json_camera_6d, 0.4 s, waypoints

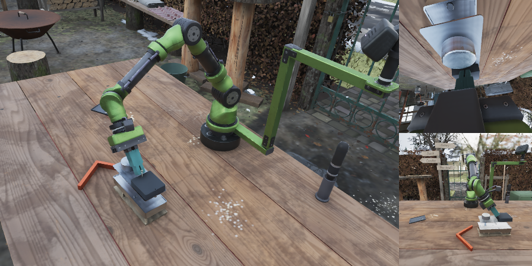R -178 109 922, 34 94 8, 76 -33 57, 2. Camera 756, 7 -82 -56
{"arm": {"position": [-0.178, 0.109, 0.922], "rotation": [-0.556, 0.134, 0.820, 0.757, -0.326, 0.566], "gripper": 0.002}}

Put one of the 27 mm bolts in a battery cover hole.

{"arm": {"position": [-0.178, 0.112, 0.923], "rotation": [-0.557, 0.135, 0.820, 0.756, -0.326, 0.567], "gripper": 0.000}}
